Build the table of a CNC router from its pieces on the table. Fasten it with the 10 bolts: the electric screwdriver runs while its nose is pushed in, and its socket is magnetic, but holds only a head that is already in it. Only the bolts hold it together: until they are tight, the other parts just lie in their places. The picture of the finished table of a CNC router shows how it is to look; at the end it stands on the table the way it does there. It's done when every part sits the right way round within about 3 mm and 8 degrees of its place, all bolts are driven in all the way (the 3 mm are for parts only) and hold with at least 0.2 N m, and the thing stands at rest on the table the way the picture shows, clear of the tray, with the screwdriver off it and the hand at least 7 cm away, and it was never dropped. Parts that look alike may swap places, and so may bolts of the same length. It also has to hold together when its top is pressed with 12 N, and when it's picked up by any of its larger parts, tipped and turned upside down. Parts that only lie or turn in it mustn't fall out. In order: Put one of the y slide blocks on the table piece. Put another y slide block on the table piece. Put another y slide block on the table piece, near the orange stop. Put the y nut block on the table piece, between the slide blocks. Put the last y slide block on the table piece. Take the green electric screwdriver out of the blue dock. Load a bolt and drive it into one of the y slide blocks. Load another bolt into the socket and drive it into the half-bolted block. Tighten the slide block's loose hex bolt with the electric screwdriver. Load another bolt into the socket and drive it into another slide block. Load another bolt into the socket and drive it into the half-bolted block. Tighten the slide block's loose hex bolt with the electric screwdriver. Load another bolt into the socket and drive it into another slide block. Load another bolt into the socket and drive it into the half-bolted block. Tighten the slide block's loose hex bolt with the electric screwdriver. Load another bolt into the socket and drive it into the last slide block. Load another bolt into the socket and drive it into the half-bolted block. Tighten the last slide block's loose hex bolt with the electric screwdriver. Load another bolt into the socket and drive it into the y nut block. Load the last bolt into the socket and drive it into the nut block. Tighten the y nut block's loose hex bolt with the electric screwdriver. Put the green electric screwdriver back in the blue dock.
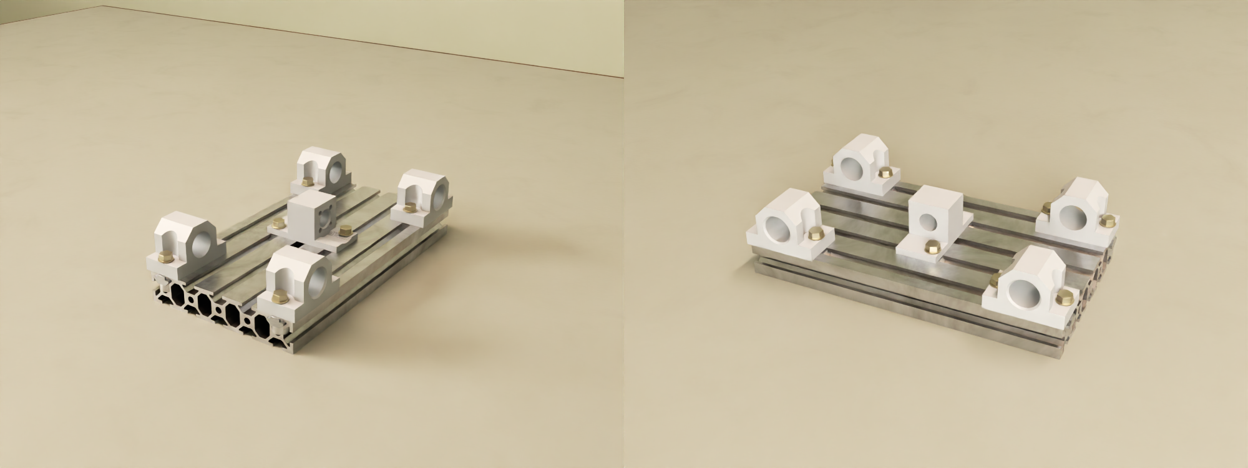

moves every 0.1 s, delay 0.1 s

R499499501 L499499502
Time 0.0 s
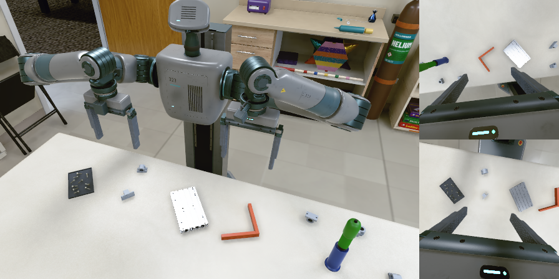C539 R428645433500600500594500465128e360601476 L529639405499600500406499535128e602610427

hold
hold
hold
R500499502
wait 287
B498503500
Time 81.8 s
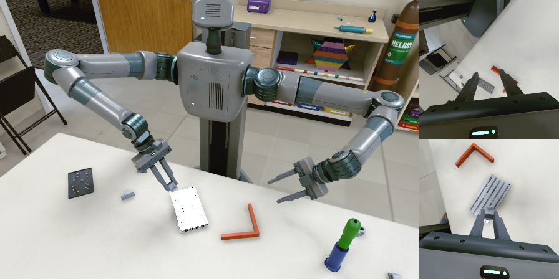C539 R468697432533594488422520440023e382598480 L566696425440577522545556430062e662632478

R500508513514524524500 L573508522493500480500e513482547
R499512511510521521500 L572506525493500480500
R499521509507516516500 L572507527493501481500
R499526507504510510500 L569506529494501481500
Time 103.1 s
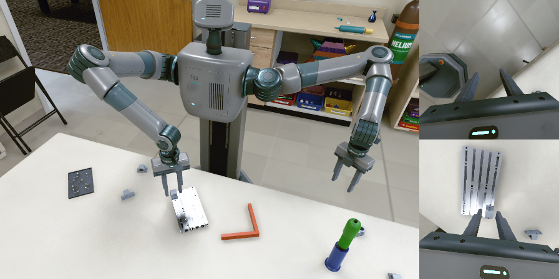C539 R468708436500600500405500470040e406591468 L636712443500600500547500412062e666614517

R500473501 L495487436499533500500
R500483501 L495486433499534500500
R500490501 L494486433499535500500
L494486435499533499500
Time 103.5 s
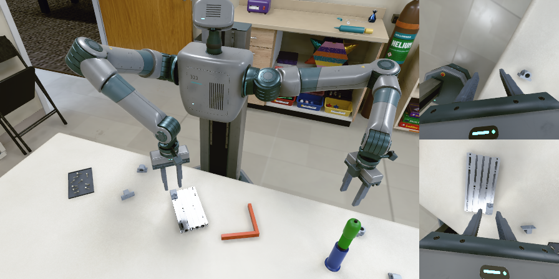C539 R469701436500600500405500470040e405588470 L635708424500600500516500401062e666622499

L494488439499531499500
L496490449499527499500
L498494459500522500500
L499501473500515500500
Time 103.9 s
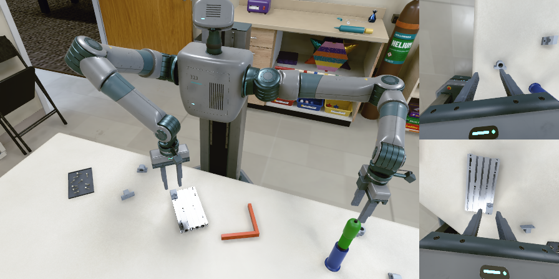C539 R469701436500600500405500470040e405587470 L633705405500600500483500401062e663629484

L500508484
L500509493499504499500
hold
hold
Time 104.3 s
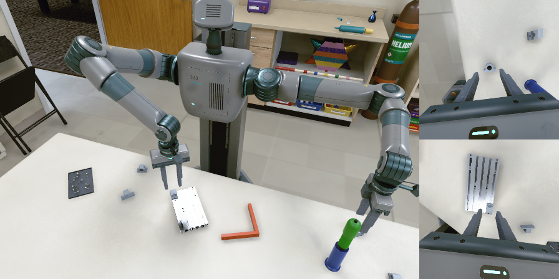C539 R469701436500600500405500470040e405587470 L633707400500600500473500404062e662631480

hold
hold
hold
hold
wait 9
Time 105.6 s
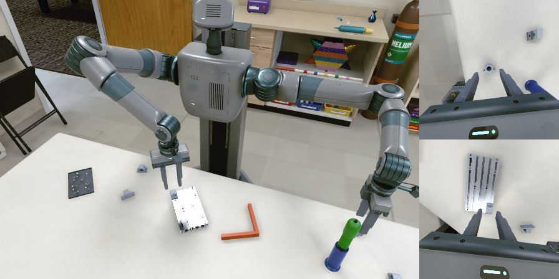C539 R469701436500600500405500470040e405587470 L633708400500600500473500404062e662631480

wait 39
L499501501
L499507501
L499513500
L499518500
L499521501
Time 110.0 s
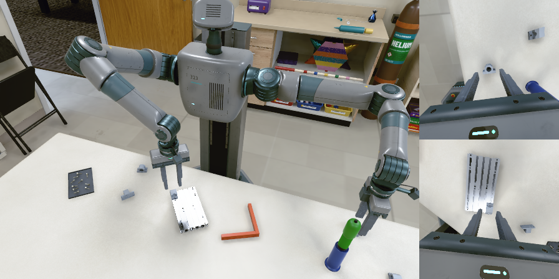C539 R469701436500600500405500470040e405587470 L633712399500600500473500404062e662631479

L499520501
L500517502
hold
hold
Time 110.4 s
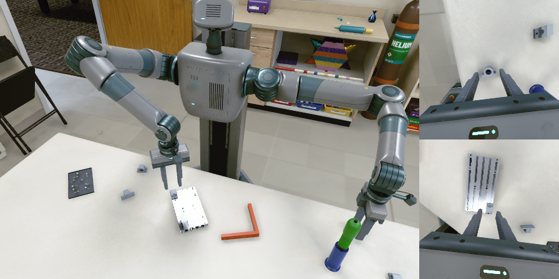C539 R469701436500600500405500470040e405587470 L633717400500600500473500404062e662632478

hold
hold
L499499501500500500460
L499499501500500500460
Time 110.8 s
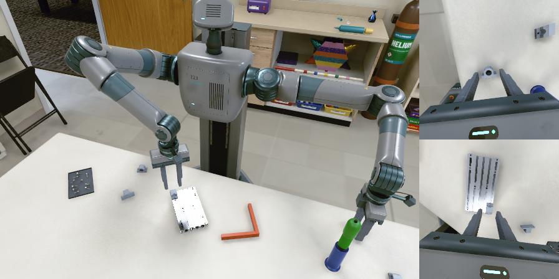C539 R469701436500600500405500470040e405587470 L633718399500600500473500404041e662632478

L499499501500500500460
hold
hold
hold
hold
hold
hold
hold
hold
hold
hold
hold
hold
L500499501
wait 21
L499498501
L499492501
L499484501
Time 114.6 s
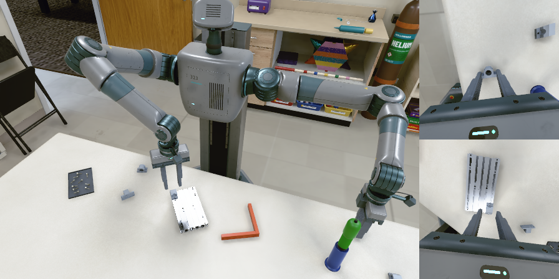C539 R469701436500600500405500470040e405587470 L633717400500600500473500404042e662632478

L497472501500498500500
L493464501500494500500
L485467501500487500500
L476474501501480501500
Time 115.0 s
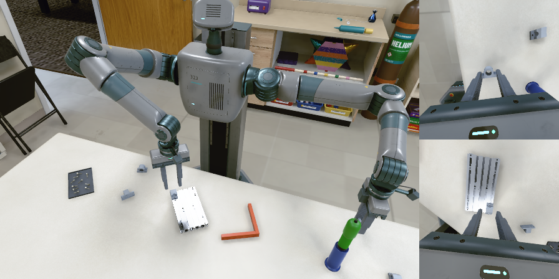C539 R469701436500600500405500470040e405587470 L630707399500600500481500402042e662631479

L468483501501472501500
L463489501501467501500
L460491501501464500500
L458492501502463500500
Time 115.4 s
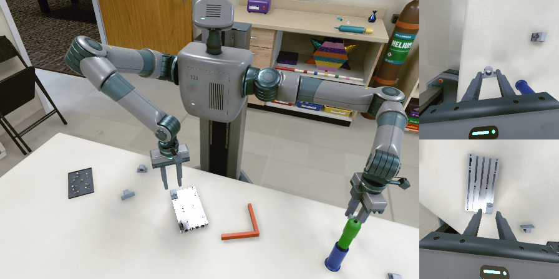C539 R469701436500600500405500470040e405587470 L621704399500600501511501401042e661633475

L458493500502462500500
L457494500502462501500
L458494501501462500500
L457494502501462500500
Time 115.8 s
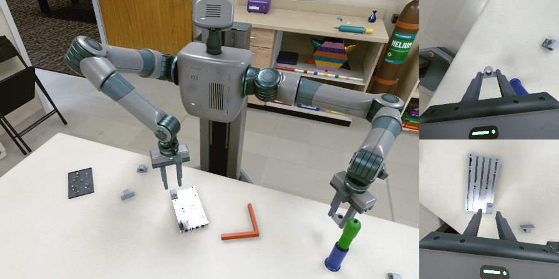C539 R469701436500600500405500470040e405587470 L606702399499600502555503417042e657636468

L458494503502462500500
L458495502502462500500
L458495502502462500500e484508474
L457494501503463500500
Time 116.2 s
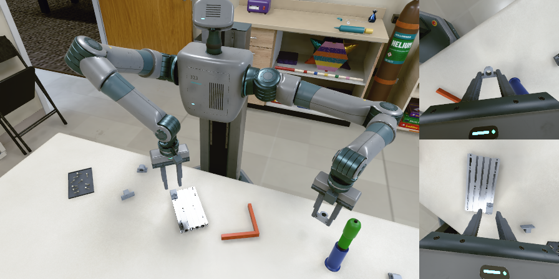C539 R469701436500600500405500470040e405587470 L594701399498600504581504442042e653640460

L456493502504463501500
L453493502505463501500
L450493502508463502500e476510467
L447493503511464503500
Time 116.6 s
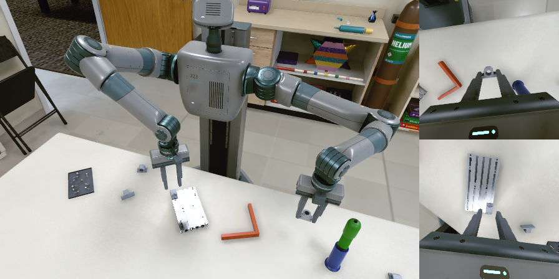C539 R469701436500600500405500470040e405587470 L578699400494599509599507485042e647643451

L444493504514466505500
L440491506517468506500
L436491507521471508500
L433489508524474509500
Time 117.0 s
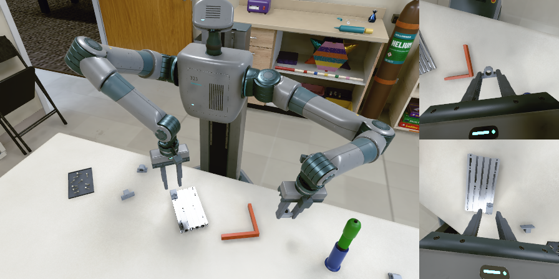C539 R469701436500600500405500470040e405588471 L562697401484596521598513517042e637646440

L432488508527477511500
R500499501500500500506 L432487508529481512500
R501497499500502500500 L432486508531485514500
R504493496500505500500 L433484508532488515500
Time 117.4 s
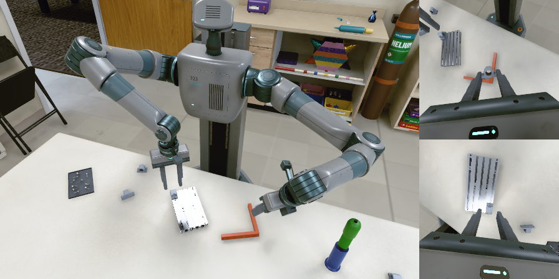C539 R469701436500600500404500470046e405588471 L540694403465583544589515543042e625651430

R508488491500511500500 L434483508533490516500
R512482486500518500500 L436482508533492517500
R517474480500525500500e522486496 L437482507533494518500
R521467474499531500500 L437482506533495518500
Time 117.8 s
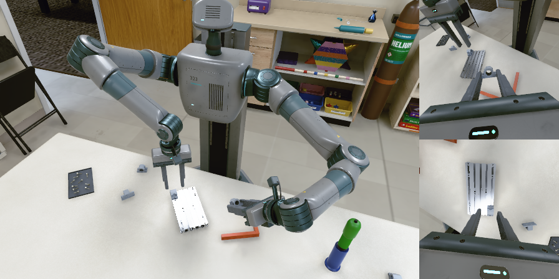C539 R472696432500600501401500487046e409585470 L519689405448555565582511556042e612660424

R524462470499534500500 L438483505533496517500
R526460469499536500500 L441484504532496516500
R527458468500538500500 L448485503529497514500
R527457467500538500500 L457486503525498512500
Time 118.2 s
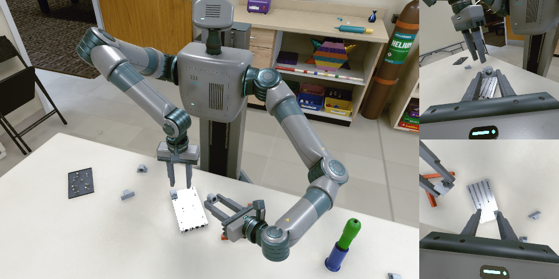C539 R480684422500600501403500526046e420579469 L501684406438519576578505562042e597671420

R527457467500538500500 L468489503518499509500
R526460469499536500500 L478492503512499506500
R523467472499533500500 L487494503507499503500
R520476476499528500500 L494497502
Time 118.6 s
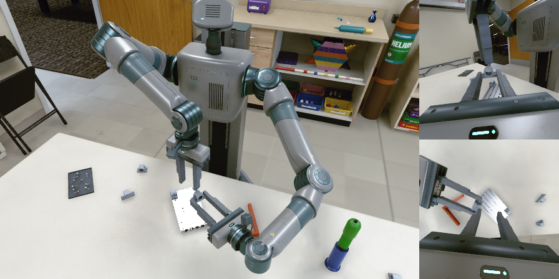C539 R488671411499600501421499562046e432575469 L492681407437501577577500563042e590676420

R515494482499521499500
R511510488499515500500
R506522493
R504526497
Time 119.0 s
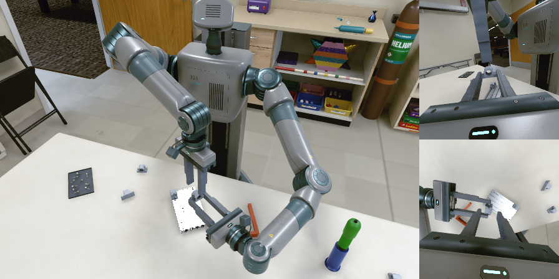C539 R493672406500600500435499576046e439577467 L492681407436499577577500564042e589677420

R501524500
R500519501
R499512502
R500506502500500499460
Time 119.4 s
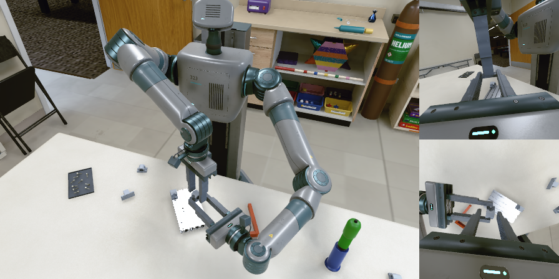C539 R493679405500600500436500577046e439580465 L492681407436499577577500564042e589677420

R500502502500500499460
R499500501500500500471
hold
hold
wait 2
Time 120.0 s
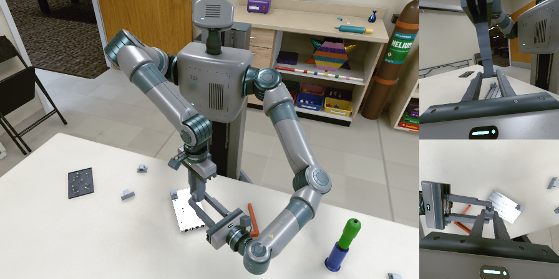C539 R493680405500600501436499577023e439580464 L492681407436499577577499564042e589677420

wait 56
L498498503500500500519
hold
hold
L500499502
hold
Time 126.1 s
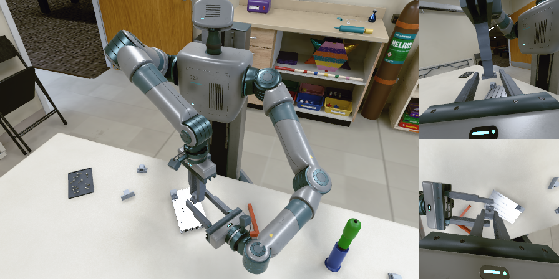C539 R493680405500600500436500577023e439580464 L492681407436499577577499564061e589677420

R500499502
L501499500
L505499495
R499499502 L511499488499500500500
R499500505500497500500 L518498479498500500500
R498503509500494500500 L524499474494500500500
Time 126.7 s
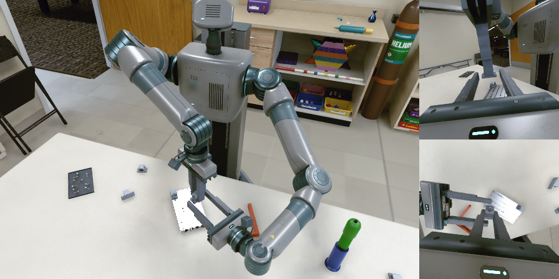C539 R493680405500600500436500577023e439580464 L494681404436500577577500564061e589676420

R497506515500488499500e493500502 L525501476487501499500
R496510522500481499500 L525504482480502499500
R495514530500474499500 L524506487473503499500
R494517536500469500500 L524507489468504498500
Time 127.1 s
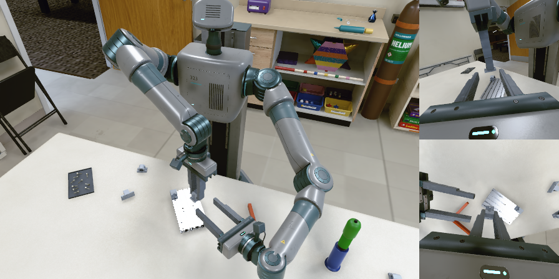C539 R492683411500600500423500564023e436579466 L503682396437514577578511562061e590670417

R494519539500466500500 L524507490465506498500
R493519541500464500500 L525507489464508498500
R494520541500463500500 L525507489464509497500
R494520540500463500500 L526507488464511496485
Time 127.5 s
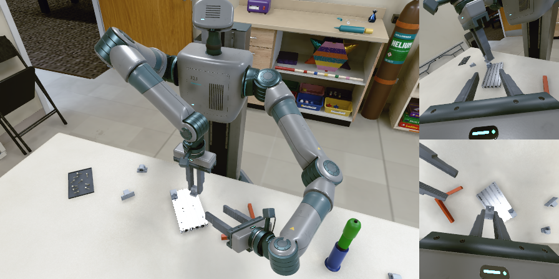C539 R490689422500600500406500535023e429580467 L510685393442540571582529550061e596662417

R494519541501463500500 L526506489465512496500
R494519540501464500500 L527506488466514495500
R494521538501466500500 L526506488467515494500
R495524533500471500500 L526505487468517493500
